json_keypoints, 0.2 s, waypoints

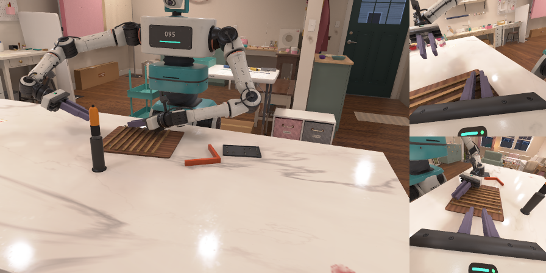R 450 -230 97, -22 87 -44, 97 24 0, 25. L 307 -115 34, -17 -94 -28, -98 18 0, 13. Base. Camera 1454 561 495, -89 -26 -37, -30 95 4
{"right": {"points": [476.3, -335.1, 149.7, 428.7, -235.8, 97.1, 471.9, -225.1, 97.0]}, "left": {"points": [327.4, -2.2, 67.7, 290.8, -112.5, 33.6, 323.3, -118.4, 33.8]}, "base": [0.0, 0.0, 0.000]}

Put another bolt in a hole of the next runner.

{"left": {"points": [329.2, 2.7, 92.0, 291.0, -106.3, 55.8, 323.3, -112.8, 56.1]}}
